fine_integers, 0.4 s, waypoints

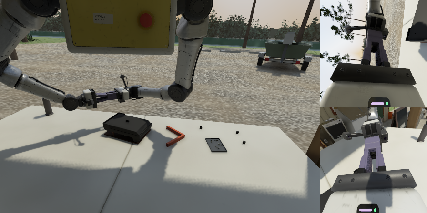R 336 119 945, -42 91 0, 91 42 0, 14. L 325 141 945, 43 -90 0, 0 0 -100, 15. Base. Camera -604 -33 1287, 91 -14 -40, -14 -99 3
33586,11891,94484,-8824,-13794,-8792,1426,32535,14067,94511,-4450,19754,-19829,1467,0,0,0

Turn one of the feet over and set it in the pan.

33549,11897,94500,-8874,-13753,-8857,0,32580,14066,94515,-4467,19746,-19826,2567,13,-5,3
